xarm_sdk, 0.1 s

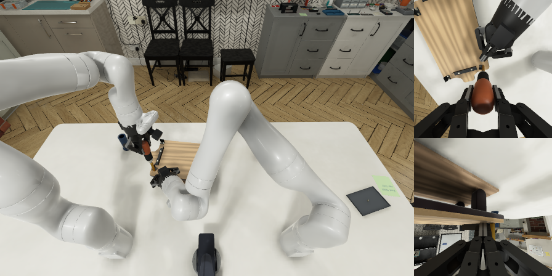R 312 189 869, 68 46 -57, -56 83 1, 0. L 336 229 1026, -1 0 -100, -92 39 0, 34. Camera -84 -1 1581, 63 -1 -77, -1 -100 0
right.set_servo_cartesian([311.7, 189.4, 869.1, 179.5, 55.2, -146.4])
right.set_gripper_position(0)
left.set_servo_cartesian([335.9, 228.6, 1026.1, 179.8, -0.4, -113.1])
left.set_gripper_position(342)

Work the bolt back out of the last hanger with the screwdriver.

right.set_servo_cartesian([310.0, 187.0, 858.9, 179.9, 54.0, -146.0])
right.set_gripper_position(11)
left.set_servo_cartesian([336.8, 226.7, 1033.1, 179.9, -0.8, -102.1])
left.set_gripper_position(245)
